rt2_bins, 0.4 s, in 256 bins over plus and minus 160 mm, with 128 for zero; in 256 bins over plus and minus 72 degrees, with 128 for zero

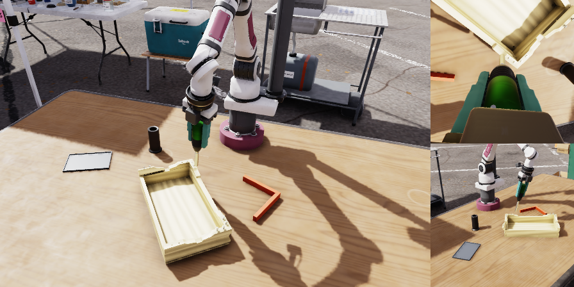R 342 -54 194, -22 -13 -97, -23 -95 19, 33. Camera 1044 201 688, -79 -23 -56, -29 96 2

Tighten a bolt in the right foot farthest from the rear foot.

0 169 163 132 134 117 128 255
